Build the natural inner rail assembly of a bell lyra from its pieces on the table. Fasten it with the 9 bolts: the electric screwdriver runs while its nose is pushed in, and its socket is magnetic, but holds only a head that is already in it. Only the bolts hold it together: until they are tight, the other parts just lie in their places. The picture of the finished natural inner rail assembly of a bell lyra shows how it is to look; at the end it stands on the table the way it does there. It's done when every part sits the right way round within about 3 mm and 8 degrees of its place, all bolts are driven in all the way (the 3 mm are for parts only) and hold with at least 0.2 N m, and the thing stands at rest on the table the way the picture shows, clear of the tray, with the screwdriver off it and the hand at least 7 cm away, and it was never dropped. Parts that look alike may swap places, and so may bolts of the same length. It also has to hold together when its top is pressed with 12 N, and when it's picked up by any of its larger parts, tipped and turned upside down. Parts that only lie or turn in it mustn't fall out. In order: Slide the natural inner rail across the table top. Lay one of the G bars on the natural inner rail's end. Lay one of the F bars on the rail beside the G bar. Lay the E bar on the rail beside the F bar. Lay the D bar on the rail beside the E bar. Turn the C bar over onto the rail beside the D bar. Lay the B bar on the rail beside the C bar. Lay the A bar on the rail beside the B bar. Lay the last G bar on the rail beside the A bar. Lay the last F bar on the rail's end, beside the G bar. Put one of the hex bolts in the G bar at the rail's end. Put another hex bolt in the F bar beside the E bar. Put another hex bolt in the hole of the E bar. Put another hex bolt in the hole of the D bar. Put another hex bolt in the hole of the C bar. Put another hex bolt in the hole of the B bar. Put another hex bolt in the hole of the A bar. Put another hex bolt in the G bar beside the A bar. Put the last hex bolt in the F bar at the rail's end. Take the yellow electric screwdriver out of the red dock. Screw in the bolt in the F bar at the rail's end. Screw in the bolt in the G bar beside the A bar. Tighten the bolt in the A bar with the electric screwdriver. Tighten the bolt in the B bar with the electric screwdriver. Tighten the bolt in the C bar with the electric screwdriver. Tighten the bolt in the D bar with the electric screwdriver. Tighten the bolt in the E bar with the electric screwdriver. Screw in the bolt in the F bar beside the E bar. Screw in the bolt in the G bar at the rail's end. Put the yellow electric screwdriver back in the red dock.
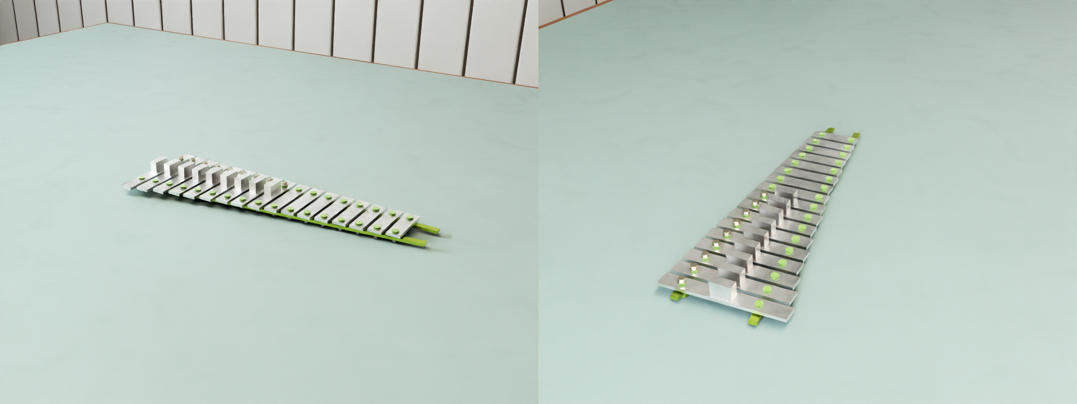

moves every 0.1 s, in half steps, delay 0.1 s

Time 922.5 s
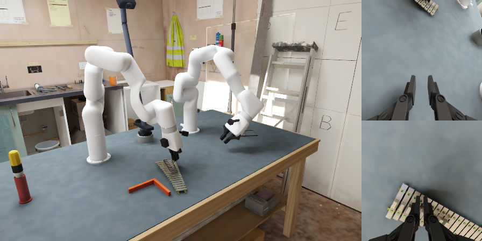C518 R496641531514598514568501427006e415514554 L569635577435575488440459569024e541517630

R501508498 L568510588543484464500
L568508588541482462500
R500500500 L567506586538482460500
L566508587538482458500
L566508587536482458500
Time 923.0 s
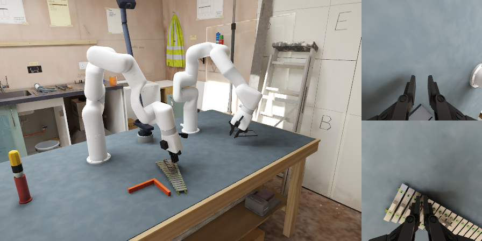C518 R496642531514598514568501427006e416514555 L588637602465593511416464541024e537514638

L565506585533482456500
L565508580530482458500
L562510577527482459500
L551512565524486464500e500502489
L541514551517488470500
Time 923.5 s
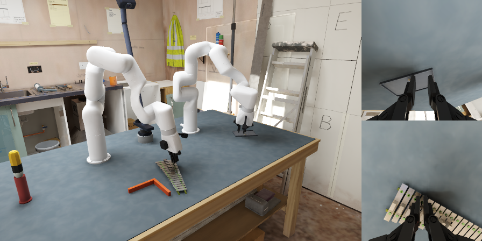C518 R496642531514598514568501427006e416514555 L606639624497594534402491517024e536513640

L525516532511494481500
L514514520507498487500
L506512508
L503506503501500498500
hold
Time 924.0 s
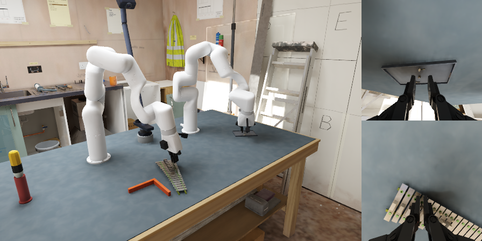C518 R496642531514598514568501427006e416514555 L611643631507591541401502512024e537514637

hold
hold
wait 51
R500502500
hold
R500504500
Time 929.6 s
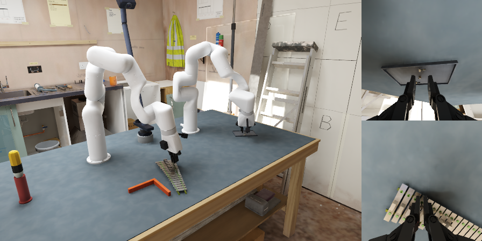C518 R496642531514598514568501427006e416515555 L611643631507591541401502512024e537514637

R502504501
R501504503
R500502500
hold
R500502500
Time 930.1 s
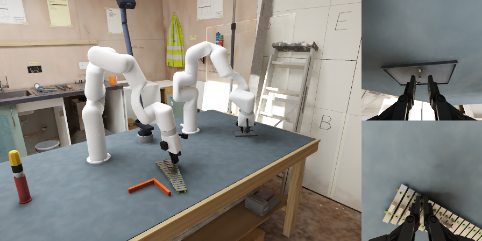C518 R496643531514598514568501427006e417515555 L611643631507591541401502512024e537514637

hold
hold
R500500500
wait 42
R500502500
hold
R500504500
R502504501
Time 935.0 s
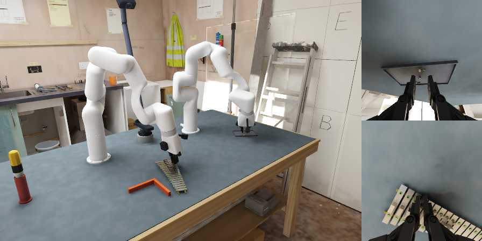C518 R496644531514598514568501427006e418515555 L611643631507591541401502512024e537514637

R499504502
R500502500
hold
R500502500
R500502500
hold
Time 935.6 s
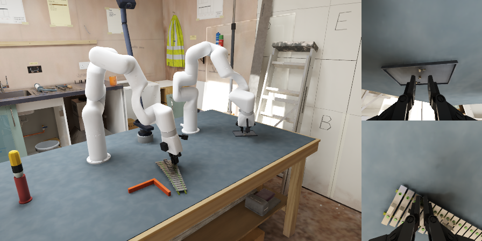C518 R496645531513598514568501427006e418515555 L611643631507591541401502512024e537514637

hold
hold
hold
hold
hold
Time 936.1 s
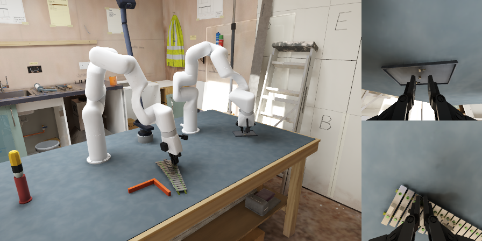C518 R496645531513598514568501427006e418515555 L611643631507591541401502512024e537514637

hold
hold
hold
hold
hold
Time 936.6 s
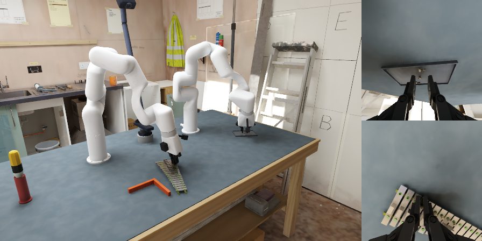C518 R496645531514598514568501427006e418515555 L611643631507591541401502512024e537514637

hold
hold
hold
hold
hold
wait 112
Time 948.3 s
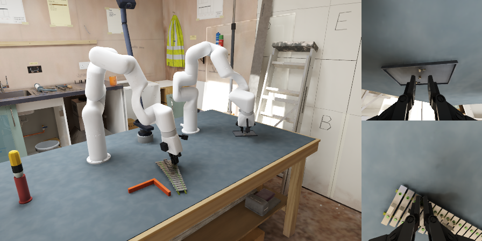C518 R496645531514598514568501427006e418515555 L611643631507591541401502512024e537514637

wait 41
L500500500500500500493
hold
R500500500
hold
hold
hold
R500500500500500500514 L500502500500498500500
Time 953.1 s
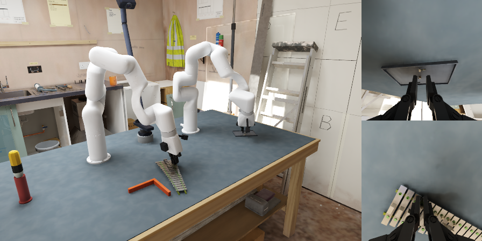C518 R496644531514598514568501427006e418515555 L611643631507591541401502512017e537514637

R500500500500500500504 L500504500500494500500
L498508499500490500500
L498512499500488500500
L498512499500490500500
L500510500
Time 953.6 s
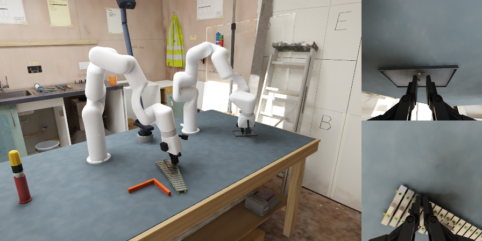C518 R496644531514598514568501427006e418515555 L610645630504591541400502504017e538516633

L499508502
R500496500 L499506502
R503490499 L502502501500500500492
R511482500500502500500
R523476502500506500503 L500502500
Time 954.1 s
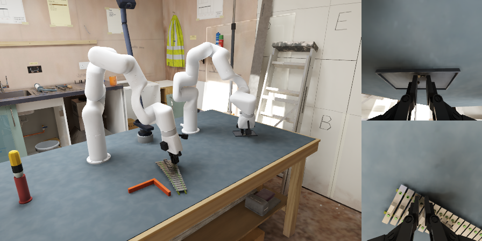C518 R497642531514598513567501426010e417515555 L610646631503591541400502504016e539516632

R537466505500512500500
R552458504500516500500 L500500500
R566456505500520500500 L500496500
R575458505502524501500 L497492503
R578456507502524501500 L488490509
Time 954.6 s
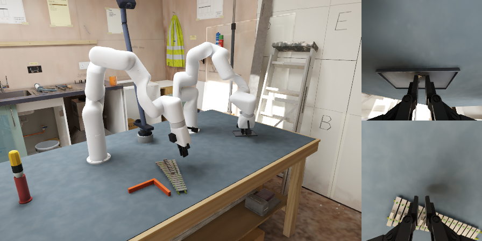C518 R512632532516598511554501416013e419516556 L610645631504591541400503504014e538515633

R575456505501524498500 L483494513
R562466505501520498500 L483502511
R548476502501514498500 L488508509
R533482501501510498500e517510512 L494508506
R520490503500506500500 L499506502500500500515
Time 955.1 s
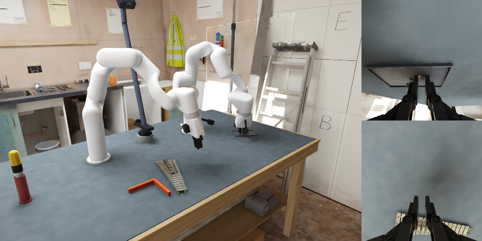C518 R528623533518598509539501408013e426519559 L607646634504591541400502504014e537514636

R510496501 L500504500500500500504
hold
hold
hold
hold
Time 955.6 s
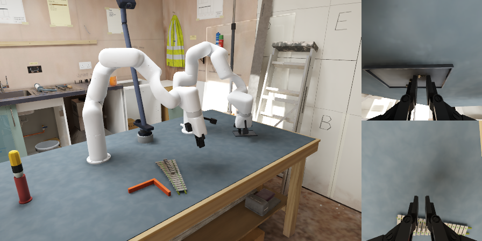C518 R529623533518598509538501408013e426519560 L607646633504591541400502504018e538514636

L500500500
L500496500
L498490499499494497500
L499486497494482492500
L499488497490468488491
L496494499485452482500
L494498498482438479500
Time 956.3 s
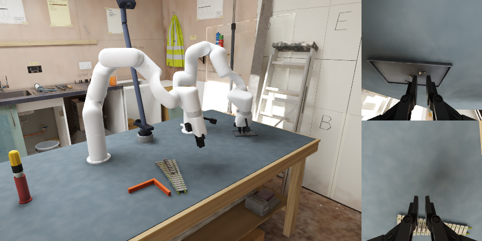C518 R529623533518598509538501408013e426519560 L606644633503593537402509485013e536513642

L494500498480432480500
L494502500479432482500
L492502499479430482500
L495500496480430484500
L495500496481428489500
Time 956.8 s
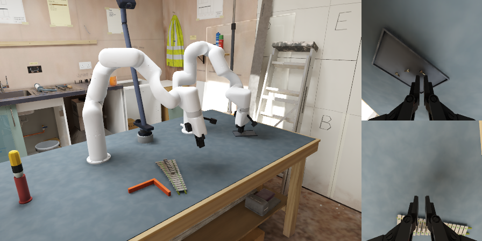C518 R529623533518598509538501408013e426519560 L604644633502598520435517426007e534511650

L494500498482430491500
L494500498481434493500
L494500498484444496500
L496500501488460498500
L498500499494476500500
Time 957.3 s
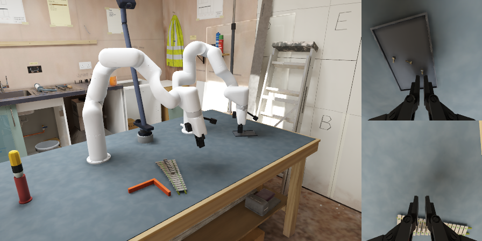C518 R529623533518598509538501408013e426519560 L603644632501600505490505401007e533511656

hold
L501500498500498500500
hold
hold
hold
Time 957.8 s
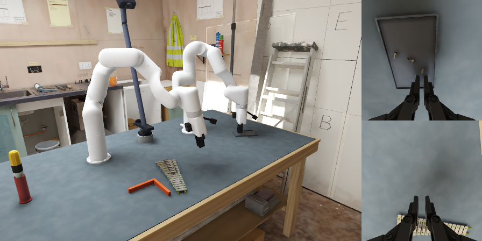C518 R529623533518598509538501408013e426519560 L603644632501600503498503400007e533511656

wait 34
L500500500500500500506
L500502500500504500500
L500506500500508500500
L499510502500510500500
L499512502500510500496
L500512500498506499500
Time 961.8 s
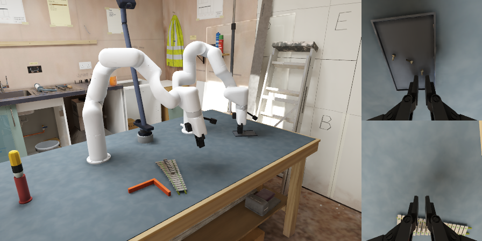C518 R529623533518598509538501408013e426519560 L603645632501600503492503400013e534511653

L498510499
L498508499
L501506498
hold
hold
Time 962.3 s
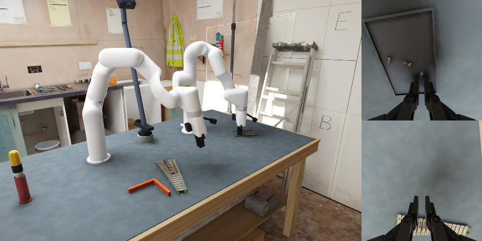C518 R529623533518598509538501408013e426519560 L602648632501600502490502401010e535511650

L500502500500500500490
hold
hold
hold
hold
hold
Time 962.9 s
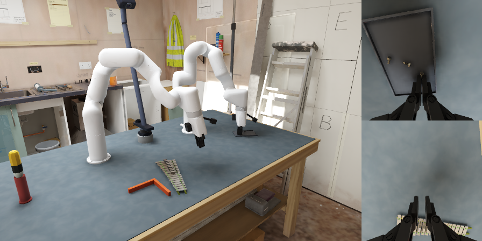C518 R529623533518598509538501408013e426519560 L603648632501600502490502401002e535511650

hold
hold
hold
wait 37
L499500502
L499496502
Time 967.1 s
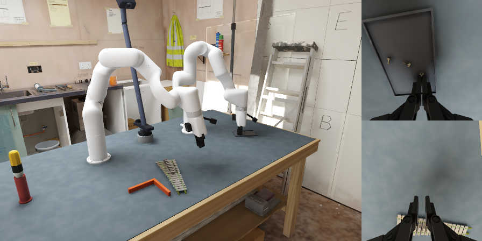C518 R529623533518598509538501408013e426519560 L603648632501600502490502401002e535511650

L500488500
L499478496499504502500
L495470490499508504500
L485468478497518509500e487500553
L472470460492532516500
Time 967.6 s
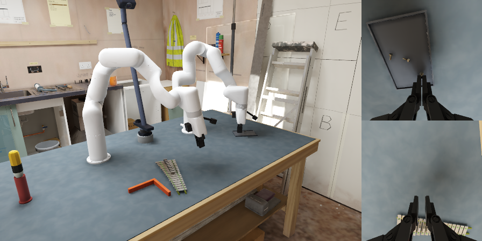C518 R529623533518598509538501408013e426519560 L601642629498600501482501402002e532511660

L459478443487546523500
L452484427480556527500
L444494418475564529500
L440498413468568529500
L440496413463566527500
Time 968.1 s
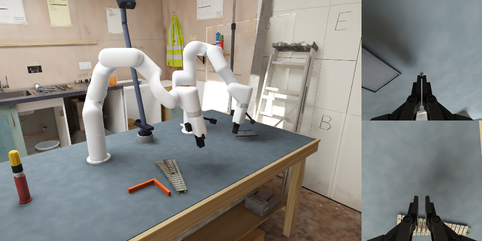C518 R529623533518598509538501408013e426519560 L587638610472595490437474427002e533511653

L441496409456564527500
L440498406453562526500
L439498408450560522500
L442496411446556521500
L442496411442554520500
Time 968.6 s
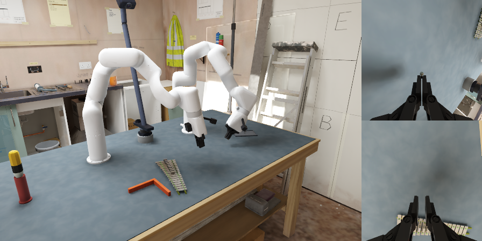C518 R529623533518598509538501408013e426519560 L571637585442578477421439492002e534516629

L441498411438550518500
L441498411434548517500
L442496413433542514500e523536449
L441494411428538512500
L439496410426534512500
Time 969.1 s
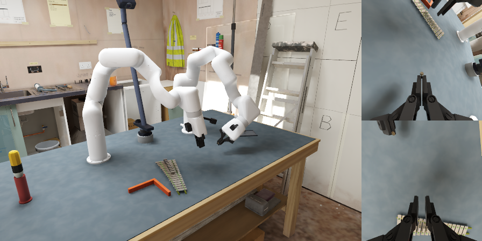C518 R529623533518598509538501408013e426519560 L554635560420551468441447562002e540525615

L444498414428528512500
L442498418430524511500
L444498425435516509500e514542460
L446498436451510506500
L448500450464506504500
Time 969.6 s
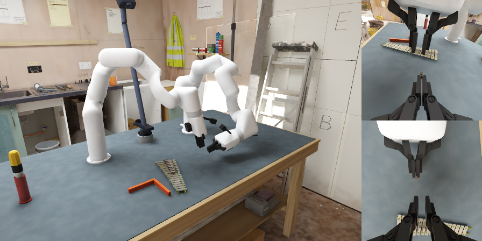C518 R529623533518598509538501408013e426519560 L538634539410523464461491592002e545536604

L459500466480502501500
L467500480491500501500
L476498489
L483500494
hold
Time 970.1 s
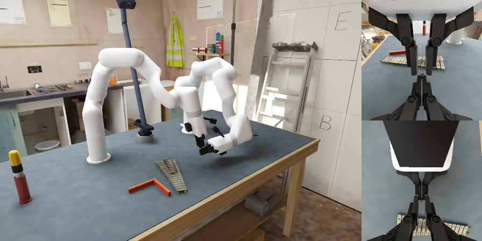C518 R529623533518598509538501408013e426519560 L530634533409518463462500593002e543537603

hold
hold
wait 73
R500504500
R502508501
R502512501
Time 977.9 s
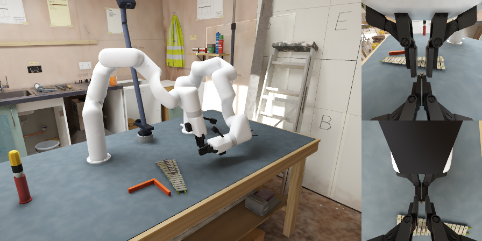C518 R529623533518598509538501408013e427520560 L530634533409518463462500593002e543537603

R502512501
R502512501
R500510500
hold
hold
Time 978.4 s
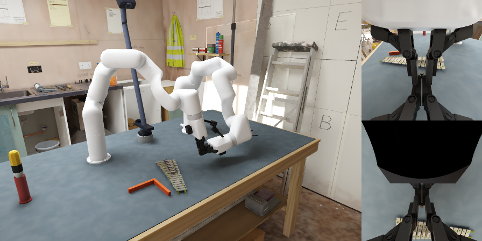C518 R529626534518598509538501408013e428520560 L530634533409518463462500593002e543537603

R500500500500500500487
hold
hold
hold
hold
R500500500
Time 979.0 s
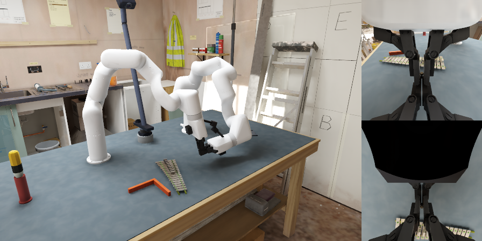C518 R529626534518598509538501408006e428520560 L530634533409518463462500593002e543537603

hold
hold
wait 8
L500500500500500500514
L500500500500500500506
hold
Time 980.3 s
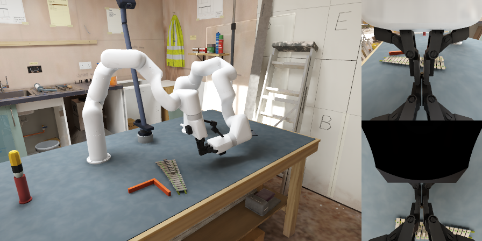C518 R529626534518598509538501408005e428520560 L530634533409518463462500593003e543537603

hold
hold
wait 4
L508500503
L517500506
L530502511
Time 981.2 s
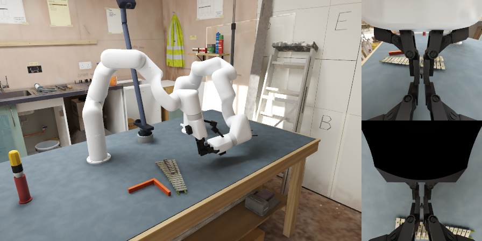C518 R529626534518598509538501408005e428520560 L531634534409518463462500593012e544537603

L537504515
L537504515
L528502510
L513500505
hold
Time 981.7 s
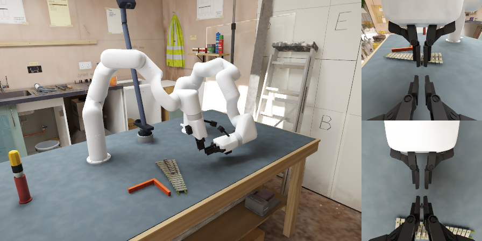C518 R529626534518598509538501408005e428520560 L539634537409518463462500592012e547539603

hold
hold
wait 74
R491502501500498500500 L501496503
R480506501500494500500 L504490506503500499500
R466512501500490500500 L514486515511498498500
